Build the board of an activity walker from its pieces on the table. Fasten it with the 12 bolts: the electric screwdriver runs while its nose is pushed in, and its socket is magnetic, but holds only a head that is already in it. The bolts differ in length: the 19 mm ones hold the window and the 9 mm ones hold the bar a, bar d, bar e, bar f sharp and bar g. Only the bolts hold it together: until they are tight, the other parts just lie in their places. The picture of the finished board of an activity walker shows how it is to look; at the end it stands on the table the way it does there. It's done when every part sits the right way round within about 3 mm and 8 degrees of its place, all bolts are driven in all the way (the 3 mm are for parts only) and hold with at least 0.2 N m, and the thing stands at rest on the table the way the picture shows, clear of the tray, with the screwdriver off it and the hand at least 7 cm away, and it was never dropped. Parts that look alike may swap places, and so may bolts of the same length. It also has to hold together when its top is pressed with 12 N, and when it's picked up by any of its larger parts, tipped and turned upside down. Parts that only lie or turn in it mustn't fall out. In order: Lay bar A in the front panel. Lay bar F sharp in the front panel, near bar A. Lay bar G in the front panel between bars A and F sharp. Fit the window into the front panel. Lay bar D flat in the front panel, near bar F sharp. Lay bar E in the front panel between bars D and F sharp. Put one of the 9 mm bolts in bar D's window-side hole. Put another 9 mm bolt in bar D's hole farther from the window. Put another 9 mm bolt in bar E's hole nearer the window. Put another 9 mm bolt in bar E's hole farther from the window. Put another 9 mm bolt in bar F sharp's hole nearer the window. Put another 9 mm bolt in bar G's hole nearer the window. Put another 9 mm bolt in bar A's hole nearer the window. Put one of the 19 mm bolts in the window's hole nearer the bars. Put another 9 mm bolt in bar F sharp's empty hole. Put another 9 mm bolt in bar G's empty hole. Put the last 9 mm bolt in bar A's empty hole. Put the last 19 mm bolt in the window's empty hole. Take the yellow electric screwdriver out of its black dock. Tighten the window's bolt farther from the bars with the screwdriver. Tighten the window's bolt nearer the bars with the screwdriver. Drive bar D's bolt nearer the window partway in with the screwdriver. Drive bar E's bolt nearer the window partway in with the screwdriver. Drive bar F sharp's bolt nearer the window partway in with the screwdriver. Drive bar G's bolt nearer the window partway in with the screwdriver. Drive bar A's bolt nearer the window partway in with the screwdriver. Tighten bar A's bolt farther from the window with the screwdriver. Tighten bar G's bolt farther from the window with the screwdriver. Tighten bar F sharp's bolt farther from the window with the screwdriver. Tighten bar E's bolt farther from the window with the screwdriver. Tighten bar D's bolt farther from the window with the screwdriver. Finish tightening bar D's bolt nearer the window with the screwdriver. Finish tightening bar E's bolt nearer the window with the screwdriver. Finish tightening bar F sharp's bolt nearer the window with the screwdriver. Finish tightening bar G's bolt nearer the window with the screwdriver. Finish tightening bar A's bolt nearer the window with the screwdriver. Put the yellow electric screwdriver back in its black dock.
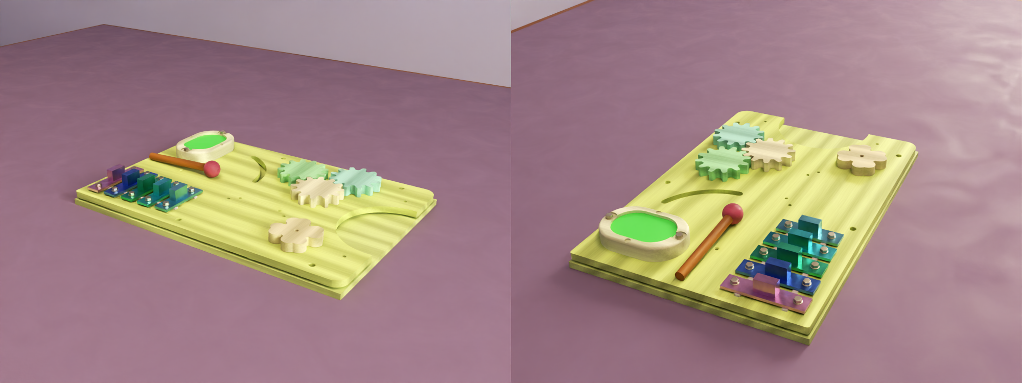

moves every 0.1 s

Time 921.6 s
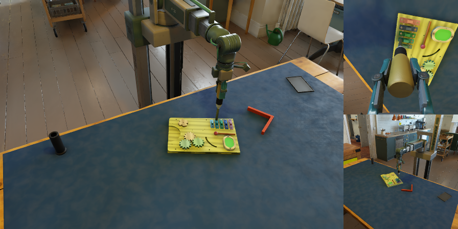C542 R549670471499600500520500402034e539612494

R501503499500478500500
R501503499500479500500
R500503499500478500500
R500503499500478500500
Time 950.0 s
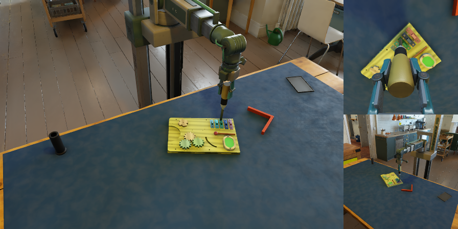C542 R554670471500600501572500431034e544613492

R509500492505500507500
R512501488508501509500
R514501486509501511500
R514502485509500511500
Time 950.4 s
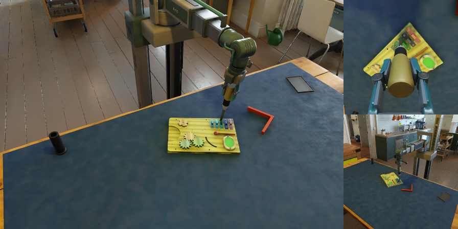C542 R558670467491599509571512431034e552613484

R515503485509500511500
R515504485509500511500
R515505485509500511500
R513505487509500510500
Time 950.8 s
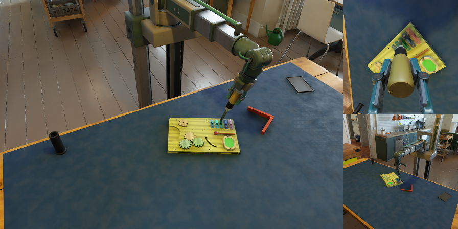C542 R563671462479596521569529434034e563616472

R511504489507500509500
R508500493505500506500
R504494497
R498487503498499498500
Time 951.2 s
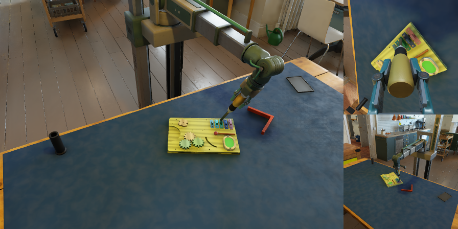C542 R566672459472592528566540436034e570619465

R494481509493499493500
R490479515489500489500
R488479519487500486500
R487483521486500485500
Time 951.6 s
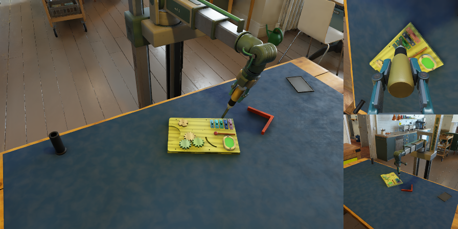C542 R564666463481597518570526433034e562611475

R486488522485500485500
R488493519487500487500
R491496514490500490500
R495498508495500494500
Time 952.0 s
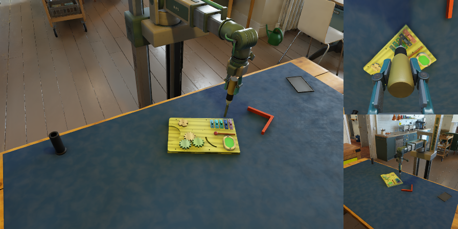C542 R559663470497600502572503431034e550607491

hold
R499499501499500499500
hold
hold
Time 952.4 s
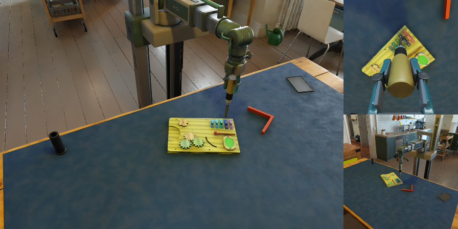C542 R559663471500600500572500431034e548607493

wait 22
R501500501
R501502501
R501504501
R501505501
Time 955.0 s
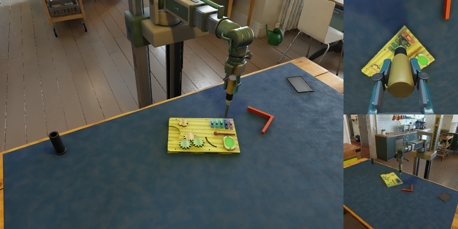C542 R559664471500600499572500431034e548607493

R501506502
R501507502
R500507502
R500506502
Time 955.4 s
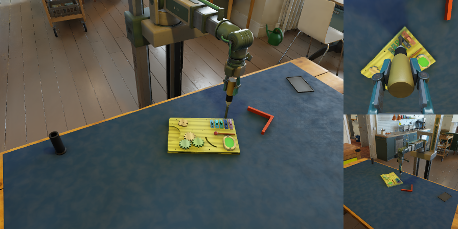C542 R559666471500600499572500431034e548610494

R501505501
R501504501
R501503500
R500503500
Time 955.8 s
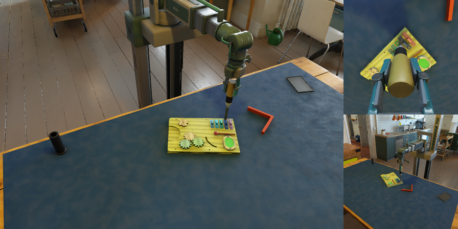C542 R560668472500600499572500431034e549611494

R500502500500507500500
R499501500500515500500
R500500500500522500500
R500500500500524500500
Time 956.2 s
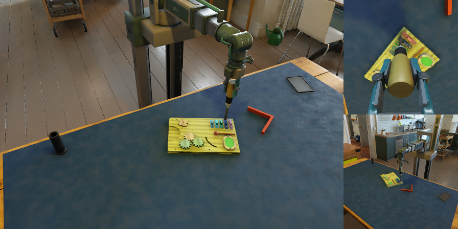C542 R560669472500600499562500422034e549612494

R500500500500525500500
R500499500500525500500
R500499501500525499500
R500499501500525499500
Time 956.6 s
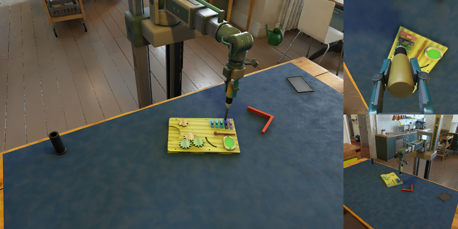C542 R560669472499600500536500407034e549612494

R500499501500525500500
R500499501500525500500
R500499500500525500500
R500499500500524500500
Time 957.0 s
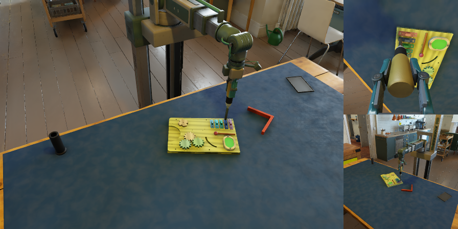C542 R560669472499600500508500400034e549612494

R500499500500518500500
hold
hold
hold
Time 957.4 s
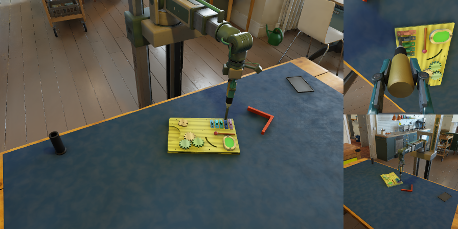C542 R560669472499600500492500400034e549612494

hold
hold
hold
hold
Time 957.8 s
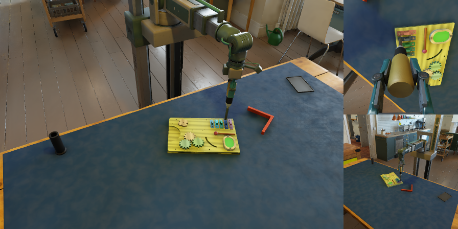C542 R560669472499600500492500400034e549612494

hold
hold
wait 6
R499498500
hold
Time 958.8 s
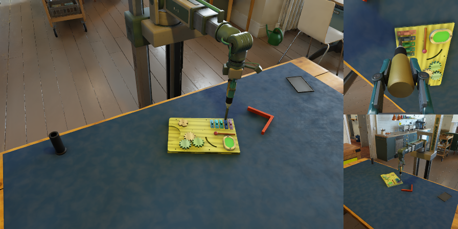C542 R560669472499600500492500400034e549612494

R499498500500500499500
hold
R499499500
R499500500
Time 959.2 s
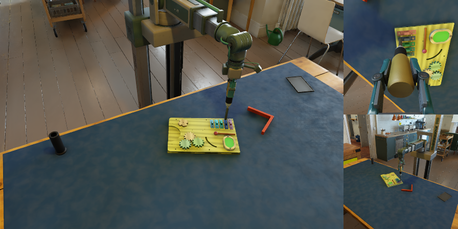C542 R559668472500600500492500400034e548611494

R499501501
R500501501
R500501500
hold
R500500500
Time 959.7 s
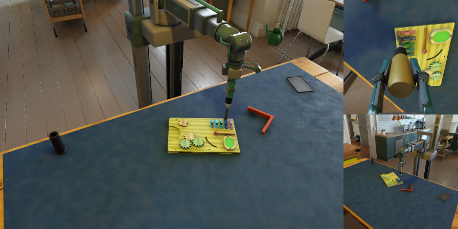C542 R559669472500600500492500400034e548612494

hold
hold
hold
hold
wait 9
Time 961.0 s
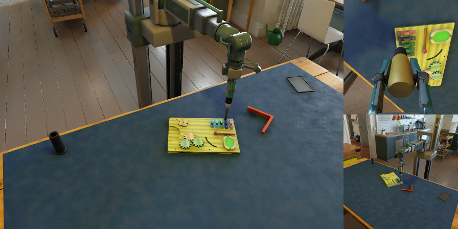C542 R559669472500600500492500400034e548612494

R500501500
R500502500
R500503500
R500503500500497500500
R500504500500491500500
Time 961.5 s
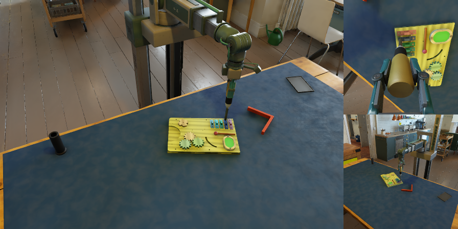C542 R559669472500600499492500400034e548612494

R500504500500484500500
R500504499500480500500
R500504499500479500500
R500503499501479500500
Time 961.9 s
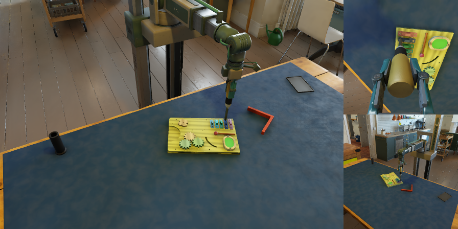C542 R559670472501600499513499401034e548613494

R500503499500478500500
R500503499500478500500
R501503499500478500500
R501503499500479501500
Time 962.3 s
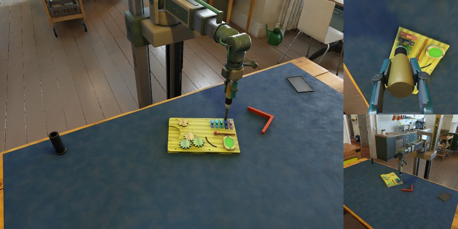C542 R559670472501600499537499407034e548613494

R501503499500478501500
R501503500500478500500
R500503500500478500500
R500503500500479500500
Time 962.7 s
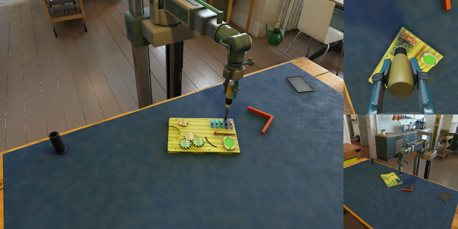C542 R559670471501600499559499419034e548613494

R500503500501481500500
hold
R500504500501494500500
hold
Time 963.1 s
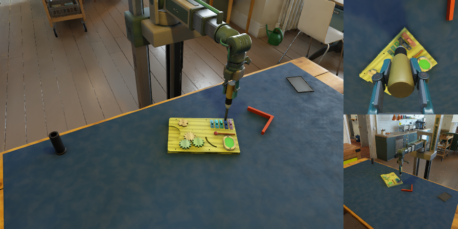C542 R559670471501600500572499430034e548613494

hold
hold
hold
hold
